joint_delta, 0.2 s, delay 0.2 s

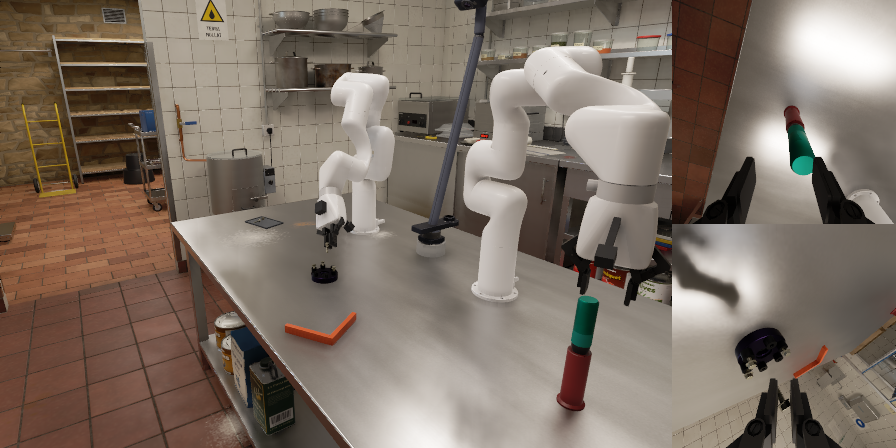R joints 7 -8 33 154 129 21 82, 374 -58 106, 38 63 -68, -39 78 49, 12. L joints 2 0 -61 112 1 68 -39, 303 737 254, 0 0 -100, 34 -94 0, 56. Camera 1022 1076 584, -48 -82 -31, -86 51 -2

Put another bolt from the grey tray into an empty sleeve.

R487597511474642523362488 L500500500500500500500500
